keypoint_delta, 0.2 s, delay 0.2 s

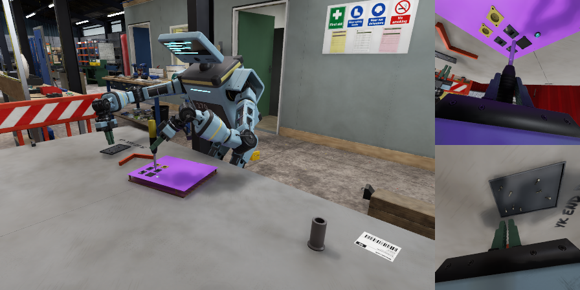R -592 457 1392, 17 98 -12, 44 3 90, 6. L -274 368 1071, -71 70 -2, 2 0 -100, 30. Base. Camera 523, 0 32 95, 100 0 0

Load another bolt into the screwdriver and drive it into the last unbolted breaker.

R498501505456507527483504516 L500499500500500530501501470 B500500500
